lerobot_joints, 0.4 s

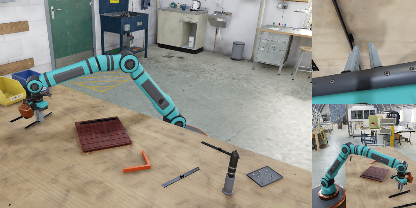R joints 36 32 72 0 74 -48, 792 -536 34, 0 0 -100, -20 98 0, 21. Base. Camera 1671 808 858, -77 -47 -43, -54 84 5
{"j1.pos": 36.3, "j2.pos": 32.4, "j3.pos": 72.2, "j4.pos": 0.0, "j5.pos": 73.8, "j6.pos": -47.9, "grip.pos": 19, "forward.pos": 0.0, "left.pos": 0.0, "turn_left.pos": 0.0}

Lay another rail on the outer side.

{"j1.pos": 36.5, "j2.pos": 33.1, "j3.pos": 72.4, "j4.pos": 0.0, "j5.pos": 72.9, "j6.pos": -48.2, "grip.pos": 19, "forward.pos": 0.0, "left.pos": 0.0, "turn_left.pos": 0.0}
